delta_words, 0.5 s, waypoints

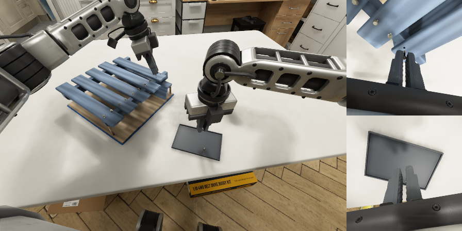R 86 348 258, -2 100 3, 98 1 21, 8. L -67 291 473, 28 96 1, -7 0 100, 6. Base. Head 11 49. Camera 414, 0 75 66, 100 0 0

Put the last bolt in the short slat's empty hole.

R right 3 down 8 near 37 tipnear 22 cw 26 tipleft 1 open 1 L tipaway 0 close 6 B500500500
